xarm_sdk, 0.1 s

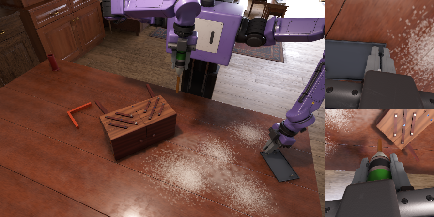R 423 4 381, 1 0 -100, 26 -97 1, 37. L 391 436 46, 9 -19 -98, -89 -45 1, 7. Base. Camera 1066 182 785, -68 -25 -69, -38 93 3
right.set_servo_cartesian([423.2, 3.5, 380.8, 179.7, -0.7, 15.2])
right.set_gripper_position(331)
left.set_servo_cartesian([390.6, 435.7, 46.1, 179.6, -12.0, -62.9])
left.set_gripper_position(60)
base.move(0.0, 0.0, 0.0)

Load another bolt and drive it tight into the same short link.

right.set_servo_cartesian([423.1, 3.2, 381.8, 179.6, -0.6, 15.2])
right.set_gripper_position(245)
left.set_servo_cartesian([390.9, 435.8, 42.1, 180.0, -12.0, -63.3])
left.set_gripper_position(75)
